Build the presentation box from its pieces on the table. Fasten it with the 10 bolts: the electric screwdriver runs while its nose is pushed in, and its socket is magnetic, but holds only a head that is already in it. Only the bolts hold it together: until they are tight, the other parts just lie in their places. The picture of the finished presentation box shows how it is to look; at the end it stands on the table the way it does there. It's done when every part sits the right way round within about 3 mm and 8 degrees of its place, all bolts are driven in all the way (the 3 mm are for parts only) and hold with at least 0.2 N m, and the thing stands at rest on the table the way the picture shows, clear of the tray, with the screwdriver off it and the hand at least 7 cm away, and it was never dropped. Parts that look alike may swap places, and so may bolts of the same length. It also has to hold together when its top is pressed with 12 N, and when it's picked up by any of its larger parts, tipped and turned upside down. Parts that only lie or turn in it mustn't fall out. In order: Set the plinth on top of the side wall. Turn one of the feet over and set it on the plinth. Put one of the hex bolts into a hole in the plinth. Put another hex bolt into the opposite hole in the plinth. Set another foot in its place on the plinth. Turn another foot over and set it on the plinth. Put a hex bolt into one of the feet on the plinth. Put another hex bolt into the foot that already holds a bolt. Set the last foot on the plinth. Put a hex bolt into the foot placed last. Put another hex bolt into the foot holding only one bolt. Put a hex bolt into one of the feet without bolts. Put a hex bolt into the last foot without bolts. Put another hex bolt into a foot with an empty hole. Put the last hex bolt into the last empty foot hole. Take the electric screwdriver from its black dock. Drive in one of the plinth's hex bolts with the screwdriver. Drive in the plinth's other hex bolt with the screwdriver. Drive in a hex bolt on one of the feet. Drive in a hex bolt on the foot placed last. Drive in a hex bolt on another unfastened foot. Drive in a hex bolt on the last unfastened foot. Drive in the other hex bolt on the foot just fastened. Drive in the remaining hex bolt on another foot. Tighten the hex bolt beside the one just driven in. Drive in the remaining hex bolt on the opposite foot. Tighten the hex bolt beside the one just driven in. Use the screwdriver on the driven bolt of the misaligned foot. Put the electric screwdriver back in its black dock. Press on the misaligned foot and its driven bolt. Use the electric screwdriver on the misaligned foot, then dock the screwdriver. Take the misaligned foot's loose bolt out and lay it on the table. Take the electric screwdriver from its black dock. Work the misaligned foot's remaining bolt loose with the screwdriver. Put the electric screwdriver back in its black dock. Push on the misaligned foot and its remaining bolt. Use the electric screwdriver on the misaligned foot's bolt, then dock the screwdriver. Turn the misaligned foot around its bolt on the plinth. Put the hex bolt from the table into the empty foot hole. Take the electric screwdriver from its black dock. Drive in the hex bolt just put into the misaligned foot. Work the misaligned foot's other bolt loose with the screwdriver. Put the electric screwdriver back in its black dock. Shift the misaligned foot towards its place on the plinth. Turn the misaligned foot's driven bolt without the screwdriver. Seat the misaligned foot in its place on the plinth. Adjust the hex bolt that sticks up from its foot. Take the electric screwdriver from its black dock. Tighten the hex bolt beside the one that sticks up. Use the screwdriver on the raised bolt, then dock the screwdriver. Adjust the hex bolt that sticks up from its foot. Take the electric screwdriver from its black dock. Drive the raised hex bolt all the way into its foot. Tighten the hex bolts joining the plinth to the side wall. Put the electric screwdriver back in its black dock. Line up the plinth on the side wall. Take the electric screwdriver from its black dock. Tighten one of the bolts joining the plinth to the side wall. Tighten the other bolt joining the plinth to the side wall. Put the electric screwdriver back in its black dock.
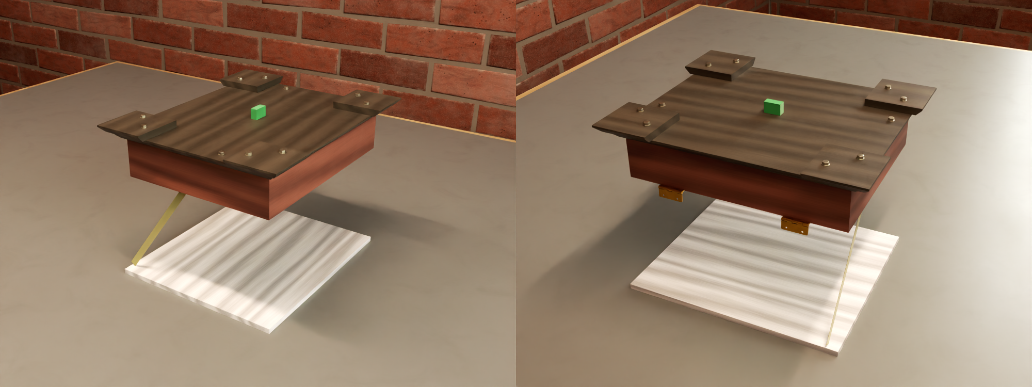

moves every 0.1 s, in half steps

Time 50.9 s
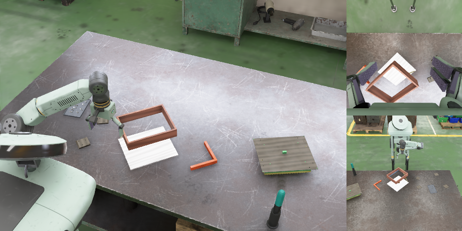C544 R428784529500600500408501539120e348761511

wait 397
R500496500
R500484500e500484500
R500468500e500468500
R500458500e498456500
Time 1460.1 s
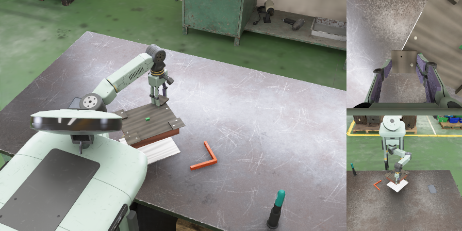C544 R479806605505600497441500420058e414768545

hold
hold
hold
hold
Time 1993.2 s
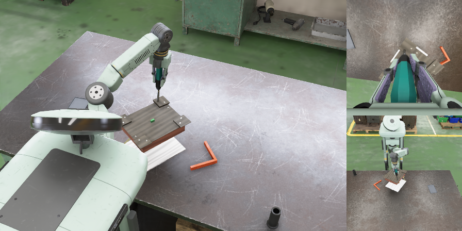C544 R479775599491600502594509468027e423749541

hold
hold
hold
hold
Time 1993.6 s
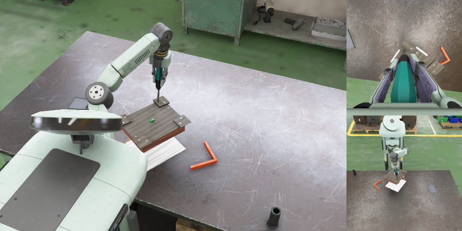C544 R479775599491600502594509468027e423749541

hold
hold
hold
hold
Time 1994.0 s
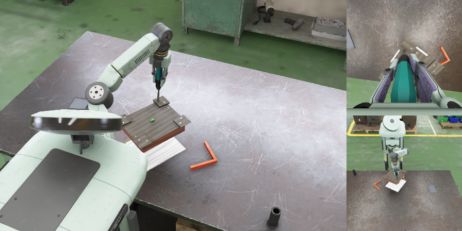C544 R479775599491600502594509468027e423749541

hold
hold
hold
hold
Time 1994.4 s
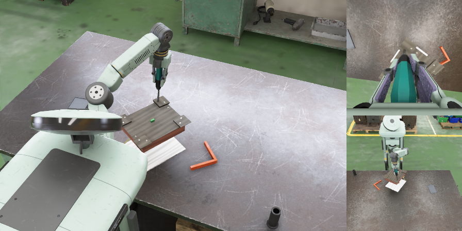C544 R479775599491600502594509468027e423749541

hold
hold
hold
hold
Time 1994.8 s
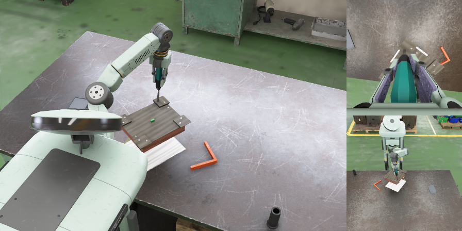C544 R479775599491600502594509468027e423749541

hold
hold
hold
hold
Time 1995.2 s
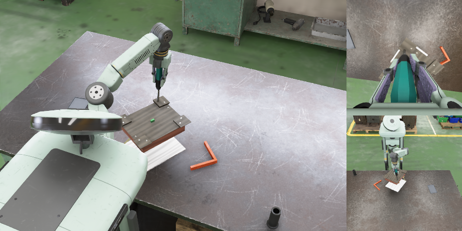C544 R479775599491600502594509468027e423749541

hold
R498504500
R498514500
R498516500
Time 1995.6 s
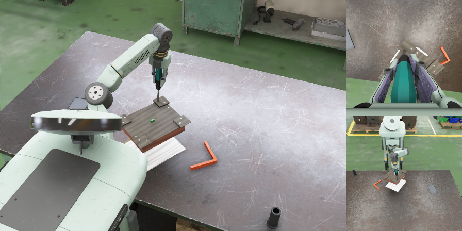C544 R479776599492600503594509468027e423749541

R500500500
R500490500
hold
R500498500
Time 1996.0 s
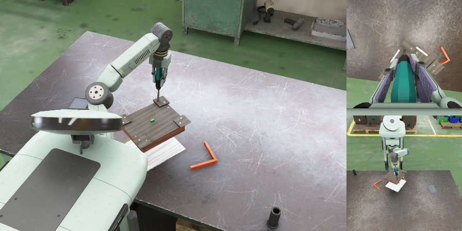C544 R479775599491600502594509468027e423749540

hold
R500504500
R498516500
hold
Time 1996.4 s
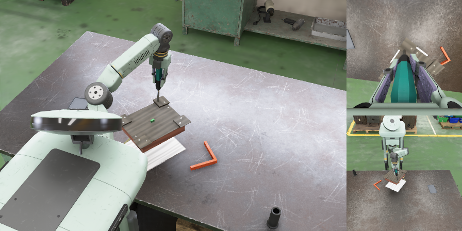C544 R478776599492600503595509469027e423749541

R500500500
R500490502
hold
R500498500
